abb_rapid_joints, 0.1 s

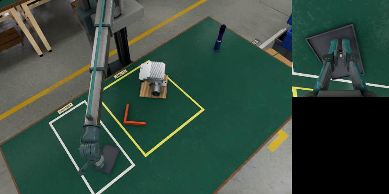R joints 39 84 278 278 0 -84 -146, 837 -635 31, 0 -1 -100, -96 -29 0, 7. Torso joints 635. Base. Camera 1282 -608 1185, -45 31 -84, 62 78 -5
MoveAbsJ [38.8,84.0,277.6,277.6,-0.5,-83.7,-145.5], vmax, fine, tool0;
g_MoveTo 6.7;
Set_torso [635.0];
Set_base [0.0,0.0,0.0];

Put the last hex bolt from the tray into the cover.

MoveAbsJ [37.0,85.0,252.1,252.1,-3.8,-81.9,-142.3], vmax, fine, tool0;
g_MoveTo 0.0;
Set_base [0.0,0.3,0.0];
